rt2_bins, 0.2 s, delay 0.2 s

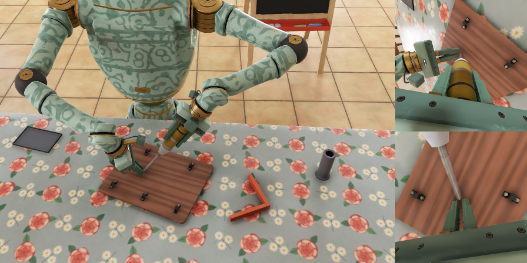R 496 44 32, -14 38 -91, 94 34 0, 8. L 455 156 141, 23 -61 -76, 7 79 -61, 37. Base. Camera 1279 308 1012, -70 -6 -71, -8 100 -1

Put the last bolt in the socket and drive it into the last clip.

0 136 105 138 128 128 128 230 140 134 140 139 133 128 193 128 128 128
